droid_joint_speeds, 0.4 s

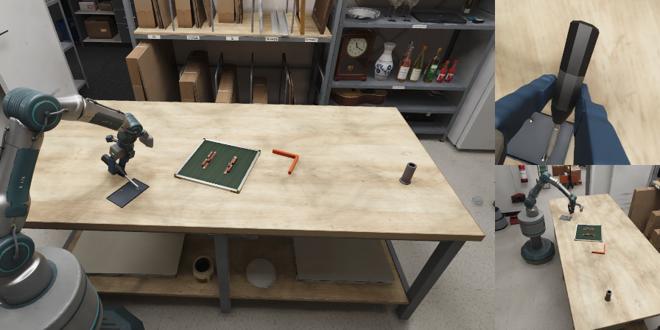R joints 24 32 100 28 57 80, 557 -129 49, 6 40 -91, 86 -48 -15, 32. Torso joints 11. Base. Camera -473 -708 926, 77 2 -63, 3 -100 1

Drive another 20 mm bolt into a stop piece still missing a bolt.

[0.03, -0.02, 0.03, -0.02, 0.00, -0.05, 0.99, 0.000, 0.000, 0.000, 0.000]
